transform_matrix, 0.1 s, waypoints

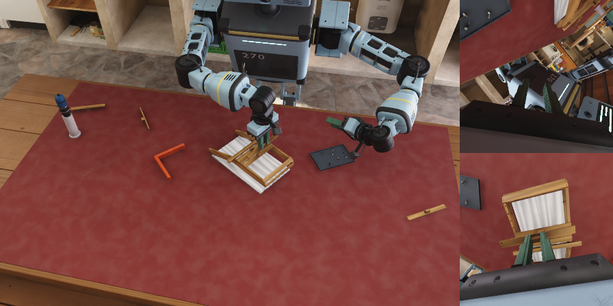R 520 61 150, -3 4 -100, 83 -55 -5, 17. L 385 295 168, -56 -77 -30, 33 -54 77, 30. Base. Camera 1556 206 1241, -65 -17 -74, -22 98 -3
right matrix: 0.554 0.832 -0.033 0.520 0.833 -0.552 0.038 0.061 0.013 -0.049 -0.999 0.150; gripper: 0.017
left matrix: 0.758 0.330 -0.562 0.385 -0.334 -0.544 -0.770 0.295 -0.560 0.771 -0.302 0.168; gripper: 0.030
base: 0.000 0.000 0.000

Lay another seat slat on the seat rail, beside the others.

right matrix: 0.553 0.833 -0.018 0.534 0.833 -0.553 0.027 0.063 0.013 -0.030 -0.999 0.129; gripper: 0.010
left matrix: 0.753 0.336 -0.566 0.385 -0.326 -0.556 -0.765 0.295 -0.571 0.760 -0.309 0.168
